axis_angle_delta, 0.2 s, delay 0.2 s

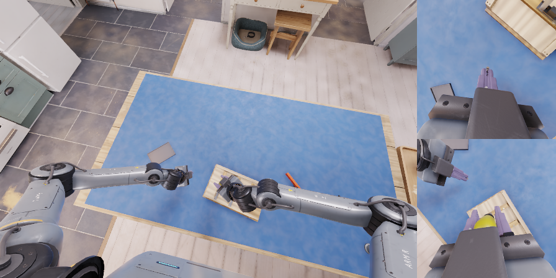R 305 -25 177, 28 42 -86, 84 -54 1, 37. L 325 142 71, 31 -18 -93, -92 -31 -25, 2. Base. Camera 215 12 932, 35 8 -93, 21 -98 0

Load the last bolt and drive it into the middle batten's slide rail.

right position: 0.0 -0.1 -0.3; rotation: -0.89 -0.44 -0.09 0.3; gripper: 0.0
left position: -5.1 -7.8 0.7; rotation: -0.54 -0.05 0.84 26.1; gripper: 0.0
base: 0.0 0.0 0.0
